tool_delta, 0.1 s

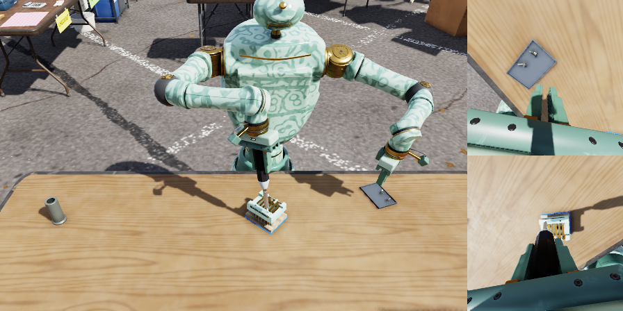R 82 690 799, 14 98 -14, -80 20 57, 33. L 502 826 888, -6 100 6, -67 1 -75, 11. Base. Camera 1695, 0 63 78, 100 0 0

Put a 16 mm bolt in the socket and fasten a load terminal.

R500500499500500500467 L508489510507501541500
